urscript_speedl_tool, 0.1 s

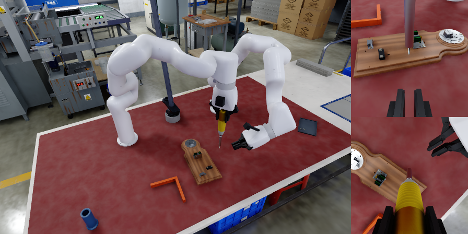R 180 571 754, 0 100 -2, 83 -1 -56, 34. L 270 764 760, -89 44 -7, -8 0 100, 10. Camera 858, -3 60 80, 100 6 0

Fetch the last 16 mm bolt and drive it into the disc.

speedl(in_tool([0.009, -0.111, 0.010, 0.00, 0.00, 0.00]), a=5) # right
rq_move(196) # right
speedl(in_tool([-0.045, 0.033, -0.081, -0.02, -0.22, -0.33]), a=5) # left
rq_move(226) # left
